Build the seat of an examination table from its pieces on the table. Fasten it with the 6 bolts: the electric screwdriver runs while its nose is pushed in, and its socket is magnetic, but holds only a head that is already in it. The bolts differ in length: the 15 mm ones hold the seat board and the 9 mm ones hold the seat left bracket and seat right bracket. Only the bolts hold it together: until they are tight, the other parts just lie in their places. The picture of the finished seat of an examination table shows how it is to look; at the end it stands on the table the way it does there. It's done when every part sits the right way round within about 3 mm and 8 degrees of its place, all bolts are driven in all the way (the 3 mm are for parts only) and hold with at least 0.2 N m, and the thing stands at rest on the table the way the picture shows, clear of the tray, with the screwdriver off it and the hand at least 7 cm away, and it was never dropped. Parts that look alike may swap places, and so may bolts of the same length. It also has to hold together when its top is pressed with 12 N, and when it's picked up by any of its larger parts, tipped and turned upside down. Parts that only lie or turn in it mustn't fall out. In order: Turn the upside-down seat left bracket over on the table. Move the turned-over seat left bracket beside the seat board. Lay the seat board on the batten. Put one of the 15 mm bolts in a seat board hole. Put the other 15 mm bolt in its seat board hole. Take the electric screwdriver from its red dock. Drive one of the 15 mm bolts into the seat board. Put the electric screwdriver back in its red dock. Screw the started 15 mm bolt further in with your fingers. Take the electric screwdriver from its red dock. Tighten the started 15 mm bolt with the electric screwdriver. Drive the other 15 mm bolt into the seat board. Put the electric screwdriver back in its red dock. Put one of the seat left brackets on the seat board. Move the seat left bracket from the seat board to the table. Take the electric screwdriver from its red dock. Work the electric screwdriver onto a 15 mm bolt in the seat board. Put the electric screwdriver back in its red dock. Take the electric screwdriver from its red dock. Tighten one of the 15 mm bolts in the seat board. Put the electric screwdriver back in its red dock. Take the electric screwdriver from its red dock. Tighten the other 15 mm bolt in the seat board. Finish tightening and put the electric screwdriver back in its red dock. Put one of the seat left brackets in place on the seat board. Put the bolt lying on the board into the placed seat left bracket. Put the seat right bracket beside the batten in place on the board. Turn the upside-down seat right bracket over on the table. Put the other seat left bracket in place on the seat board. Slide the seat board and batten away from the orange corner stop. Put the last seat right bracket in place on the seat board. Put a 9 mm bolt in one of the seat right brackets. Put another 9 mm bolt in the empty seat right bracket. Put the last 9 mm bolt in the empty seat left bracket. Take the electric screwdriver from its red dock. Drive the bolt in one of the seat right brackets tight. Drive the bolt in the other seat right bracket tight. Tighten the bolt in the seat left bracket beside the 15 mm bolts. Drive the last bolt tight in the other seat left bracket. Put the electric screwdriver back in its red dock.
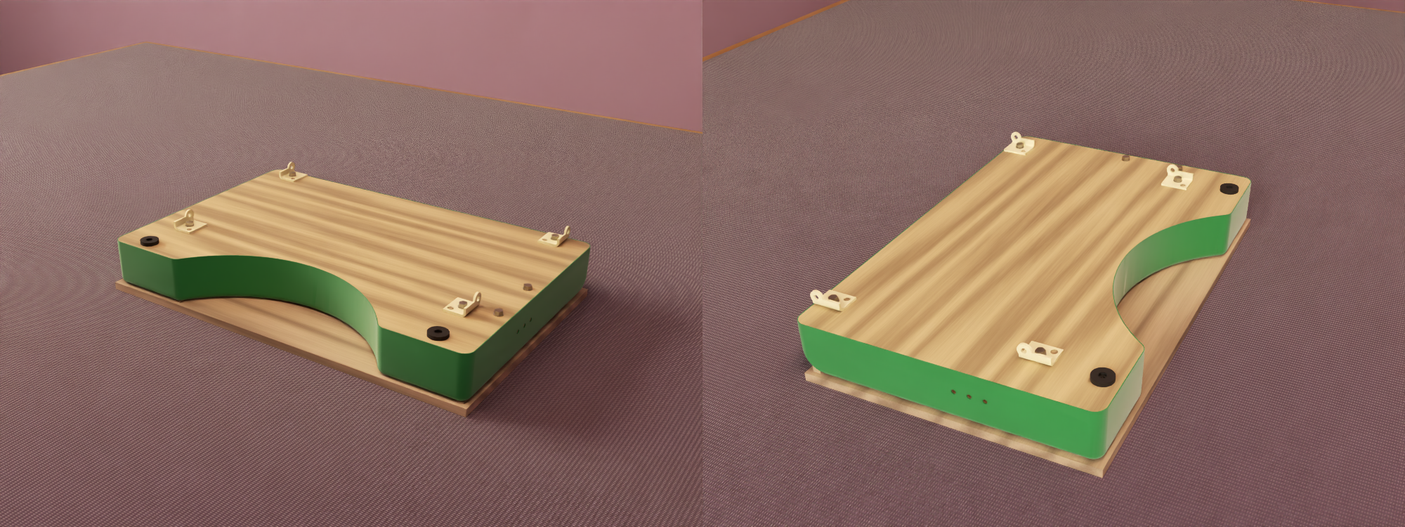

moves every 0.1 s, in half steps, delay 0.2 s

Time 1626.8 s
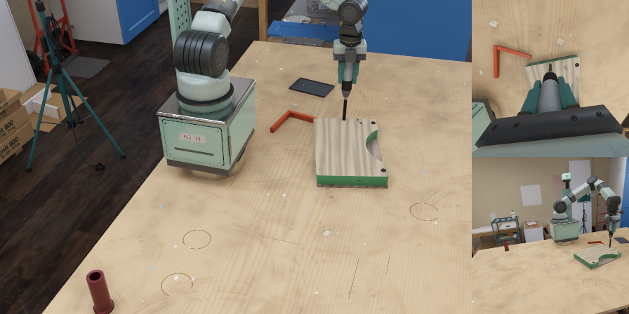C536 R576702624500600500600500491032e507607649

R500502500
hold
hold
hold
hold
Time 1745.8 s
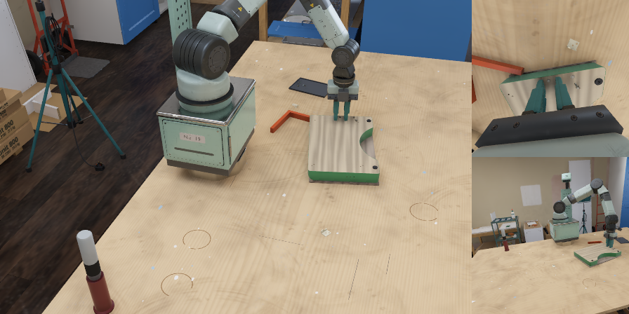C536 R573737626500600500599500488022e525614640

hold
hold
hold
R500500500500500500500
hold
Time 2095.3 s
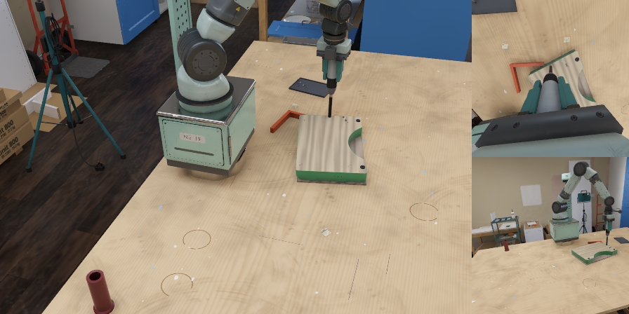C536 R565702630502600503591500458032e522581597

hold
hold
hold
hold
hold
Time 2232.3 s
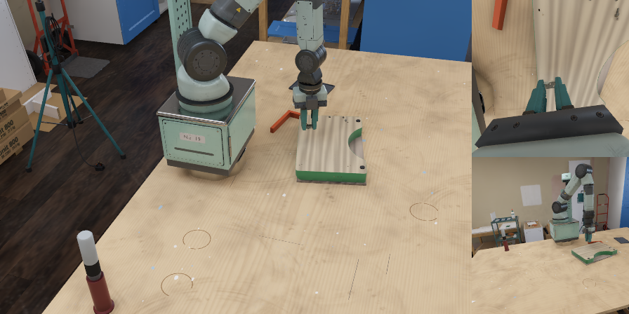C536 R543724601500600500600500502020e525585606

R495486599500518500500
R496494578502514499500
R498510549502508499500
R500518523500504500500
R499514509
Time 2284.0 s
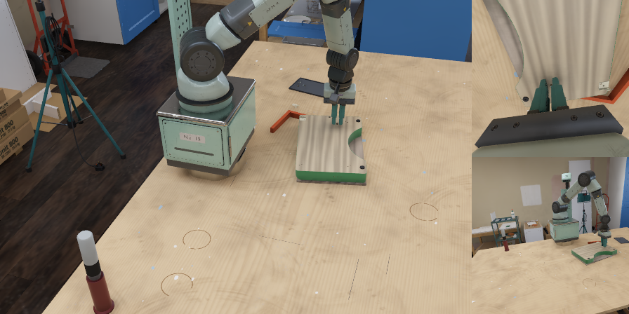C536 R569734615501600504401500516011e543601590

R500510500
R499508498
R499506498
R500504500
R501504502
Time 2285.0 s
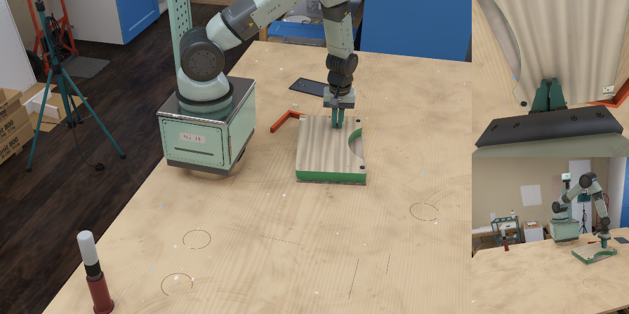C536 R569737615501600504401500516006e544603591

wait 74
R500492500500502500500
R498474501502504499500
R492462503507518502500
R482464504515540505500
R477476506522556509500
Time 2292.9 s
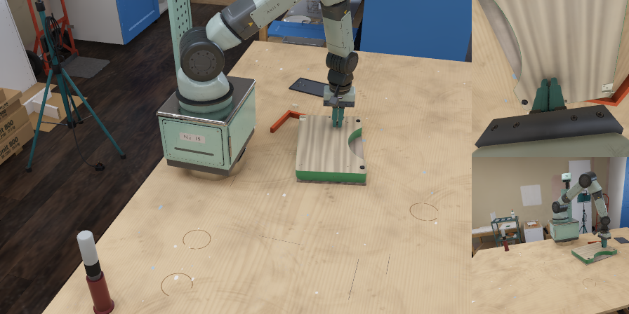C536 R568733615501600505402500519006e542599589

R473486507525564510500
R471494508524562513500
R471496508523562517500
R471496508524562521500
R472494510524562521500
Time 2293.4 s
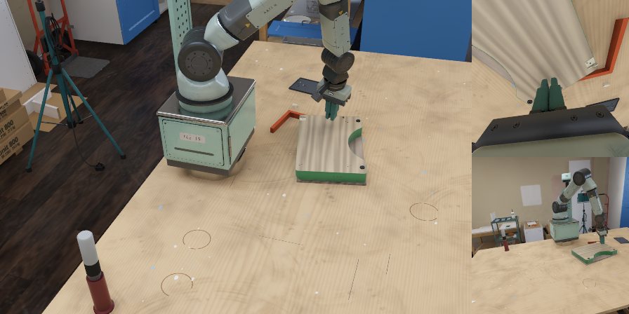C536 R562729617500597524424485563006e541598575

R472494510525562523500
R474494509524558526500
R473494507525558529500
R471494508526558531500
R471494508525556534500
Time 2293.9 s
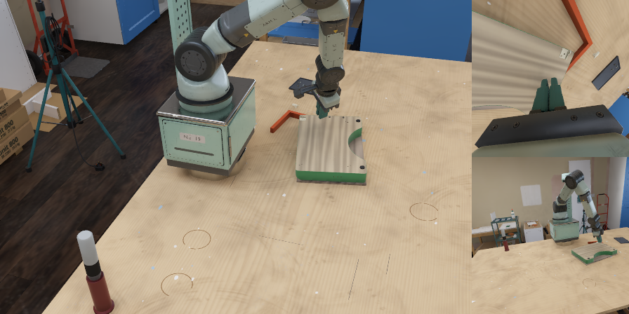C536 R555727619499590544472457586006e541604554

R469494509523554536500
R469494509524552538500
R471494508524550538500
R470494506525548542500
R472494506524546545500
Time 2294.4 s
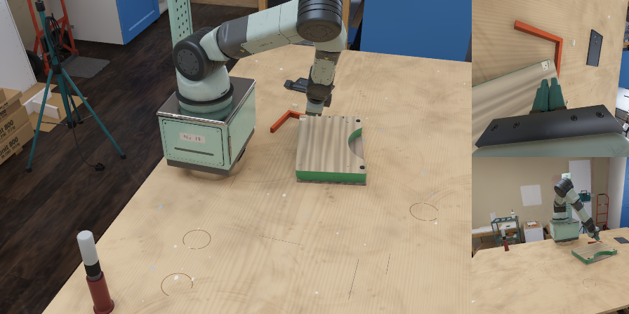C536 R547726621499578563530440574006e538618532

R470492506525544546500
R471492508523544547500
R470492506524542549500
R470494506524540551500
R472494506525538553500
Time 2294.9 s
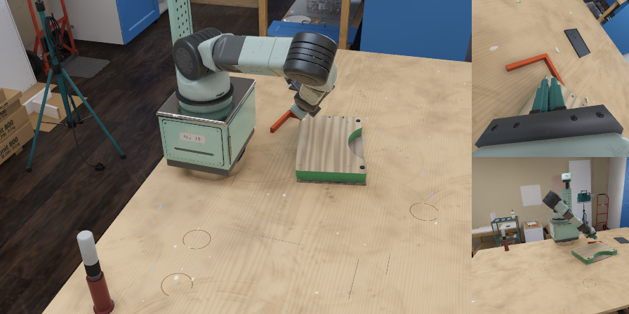C536 R540724623500562578577450540006e530636514

R473492507526534555500
R475494507524528551500
R480500505525524546500
R489508506523516534500
R500516506522508520500
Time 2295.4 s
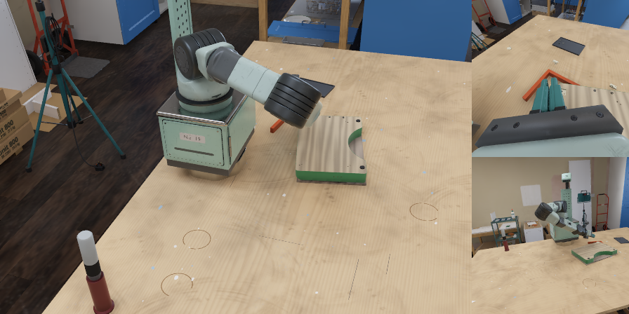C536 R533723624501544590599488505006e520654504

R504518505515502505500
hold
R500502500502500499500
hold
hold
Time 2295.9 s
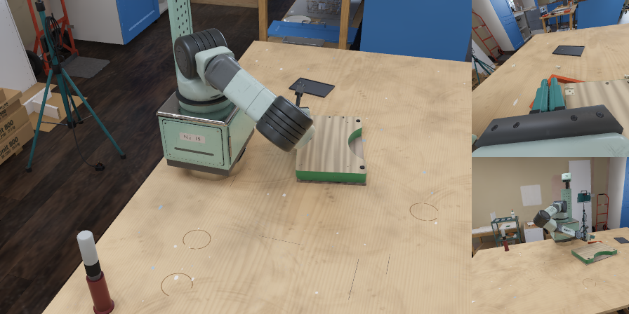C536 R532725626501531595600500499006e518662503

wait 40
R503502501
R518504509
R533508516
R542512517
R543516514
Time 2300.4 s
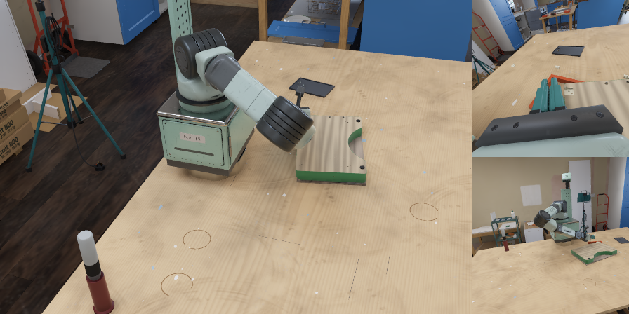C536 R535726627501531595600500499006e521662505

R531518510
R515520505
R504516501
R502510499
R500506500
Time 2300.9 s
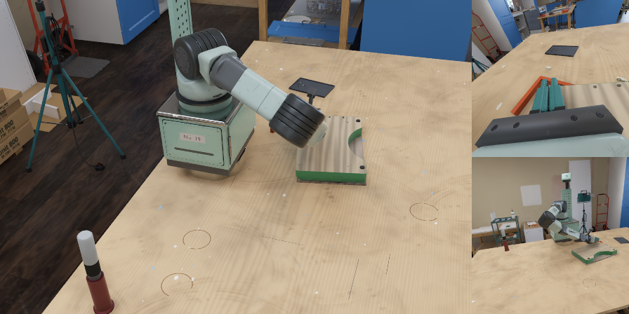C536 R542730629501531595600500499006e525665509

R500506500
R500506500
R500506500
R500506500
hold
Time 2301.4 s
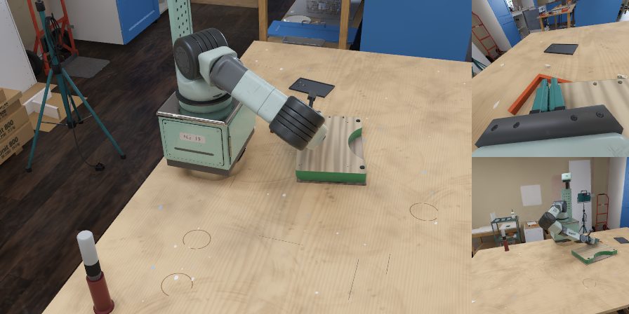C536 R542732629501531595600500499006e525666509

R500502500
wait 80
R500502500
R499502498
R499502498500500500515
R499502498500500500505
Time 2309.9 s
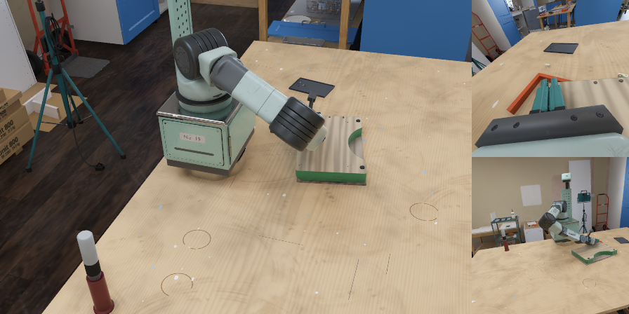C536 R542733629501531595600500499006e525667509

hold
hold
hold
hold
R499498498
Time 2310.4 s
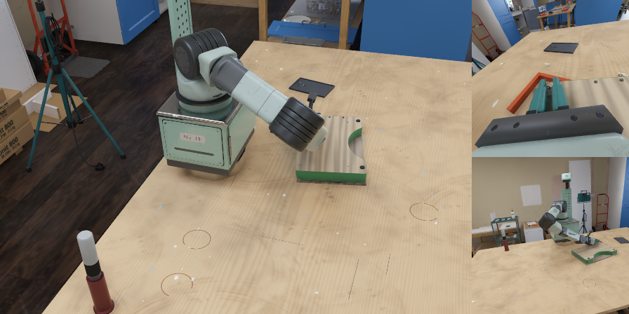C536 R542733629501531595600500499011e525667509

R500486487498500501500
R500472477494500502500
R514458480479502507505
R530452494461502516508
R548470511447506525500
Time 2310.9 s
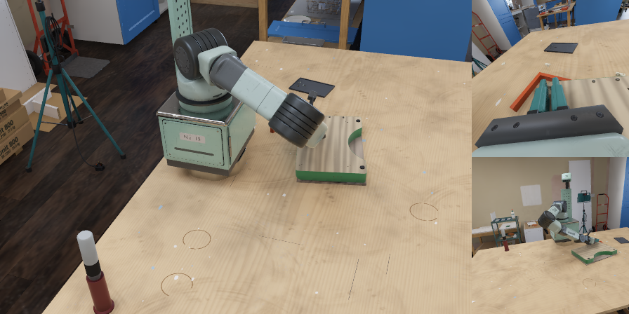C536 R542729626501534594600501498011e526656509

R564498524441510531505
R571514528443516531500
R572514523445518526500e550360715
R566512519450520520506
R569512522451522517500e502420711
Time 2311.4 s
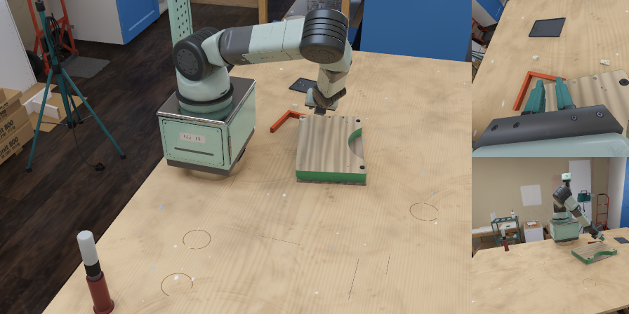C536 R557726629495572569597521485024e545614549

R569512522452522513500e486452700
R570514524448524510500e475478695
R572512523447528506500e466500688
R573514521446530502500e462524676
R572516519448530497504
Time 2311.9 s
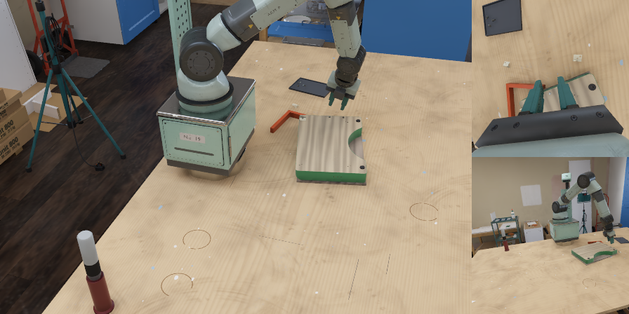C536 R575729635495594533588520456030e542603600

R557518516458522494500
R532526508475512494500e480550581
R513526500489506498497
R503518497
hold
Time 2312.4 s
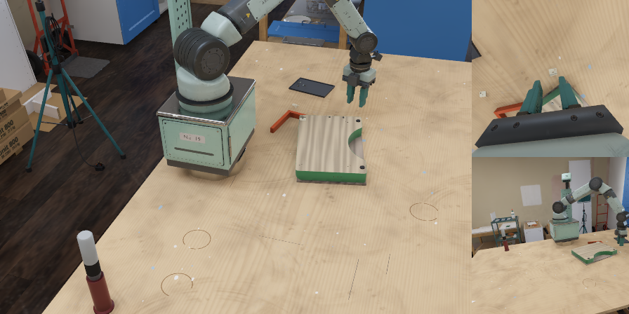C536 R589733639500600501577500437034e536614627

hold
hold
hold
hold
hold
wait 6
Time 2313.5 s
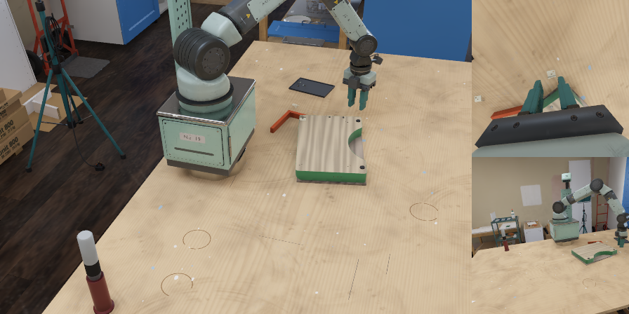C536 R589734639501600501577500436031e536614627

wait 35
R500506500
R503520501498498501500
R503534501498496501500
R500544500500496500500
R500542500
R499534498
R500522500
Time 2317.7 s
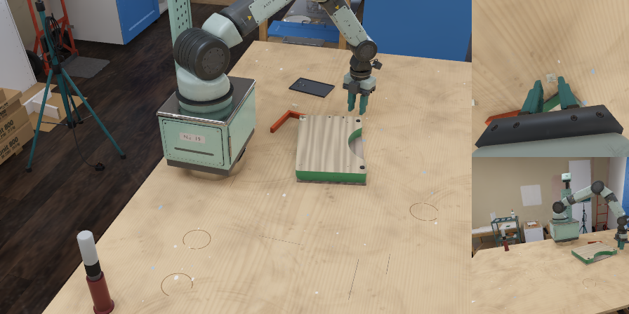C536 R589741639500600500579500438031e539620628

R500516500
R500514500
R502510499
R502506499
R500504500
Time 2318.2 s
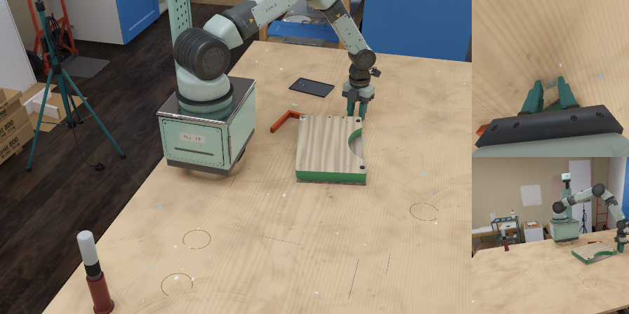C536 R589747639500600500579500438031e540624628

R500504500
hold
R502502499
R500502500500498500469
hold
hold
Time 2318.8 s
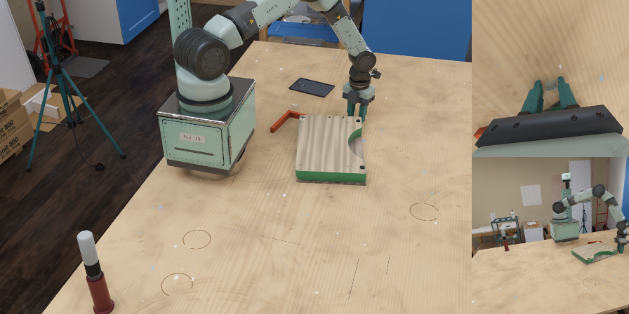C536 R589748639500600500579500438031e540624628

hold
hold
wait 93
R499490496
R498472494
R496450478500496500500
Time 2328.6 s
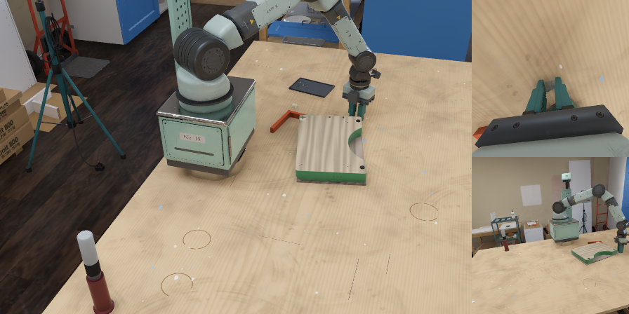C536 R589747639500600500579500439021e540624628

R490436455500492500500
R486434431500488500500
R482438417498484501500
R476448409498482501500
R473450406500482500500
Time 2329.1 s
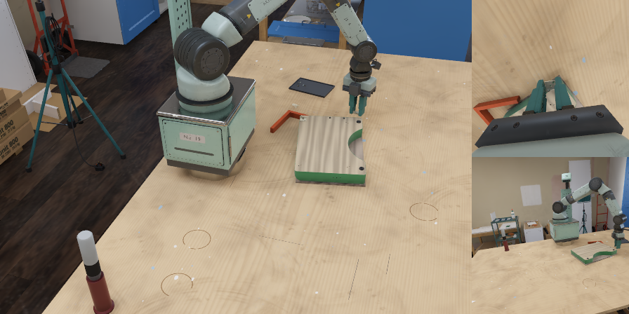C536 R587732626501600500584499445021e538608620

R475458405501482502500
R476464402499480503500
R476470400498480501500
R476474400500480500500
R476478396500480500500
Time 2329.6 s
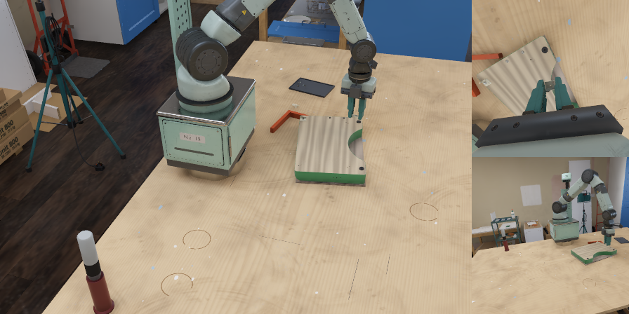C536 R580722602501600500592499461021e535595602

R476482396500480500500
R474488397500480500500e492480418
R473496393500480500500
R474506403498482501500
R479512416499484503500
